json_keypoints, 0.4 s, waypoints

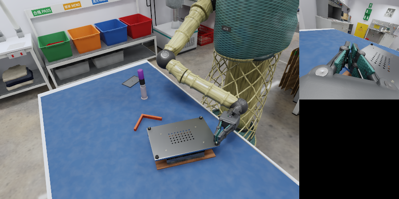R 643 344 131, 97 23 -9, 23 -97 -5, 6. Base. Camera 1186 671 831, -42 -67 -61, -81 59 -9
{"arm": {"points": [526.9, 316.3, 142.2, 640.1, 357.0, 131.9, 646.0, 331.6, 130.5]}, "base": [0.0, 0.0, 0.000]}

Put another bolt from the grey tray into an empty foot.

{"arm": {"points": [521.0, 315.5, 118.0, 634.8, 353.4, 128.9, 639.6, 333.8, 127.9]}}
